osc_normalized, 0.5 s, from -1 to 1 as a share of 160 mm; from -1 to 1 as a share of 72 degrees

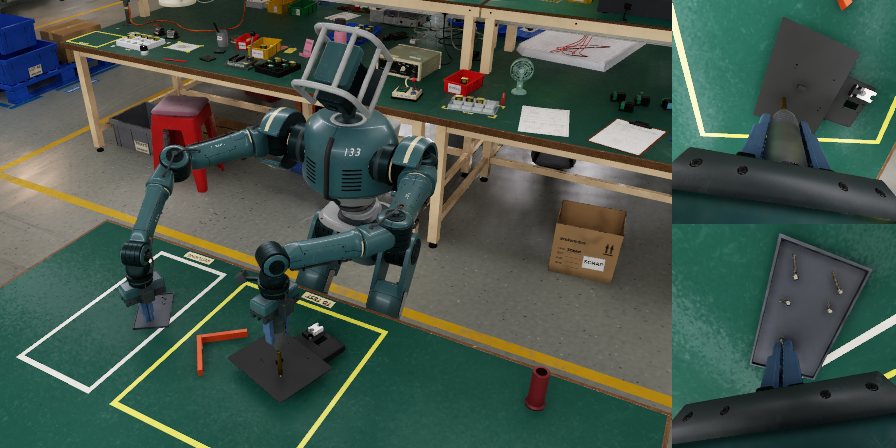R 567 -335 15, 0 0 -100, -91 42 0, 2. L 600 121 173, 0 -1 -100, -98 17 0, 37. Base. Camera 1550 816 1202, -74 -42 -53, -49 87 -1

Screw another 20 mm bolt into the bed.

[0.000, 0.000, 0.000, 0.000, 0.000, 0.000, 1.00, -0.001, 0.000, -0.007, 0.000, 0.000, 0.000, 1.00, 0.000, 0.000, 0.000]
